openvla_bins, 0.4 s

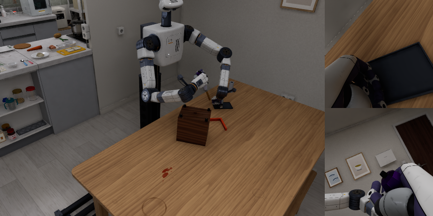R 240 -217 1615, 13 -44 89, 85 -41 -33, 0, tips 35 64 103, 20 37 68, 5 36 68, -9 32 64, -21 30 62. L 453 -6 2033, 17 85 50, 23 46 -86, 0, tips 18 -40 105, 20 -54 107, 7 -45 63, -10 -43 56, -22 -42 51. Base. Camera 1065, 2 -85 -53

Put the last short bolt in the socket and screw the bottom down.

128 128 128 128 128 128 0 128 128 128 128 128 128 128 128 128 128 128 128 128 128 128 128 114 119 128 128 128 0 128 127 128 128 129 128 128 128 128 128 128 128 128 128 128 128 128 128
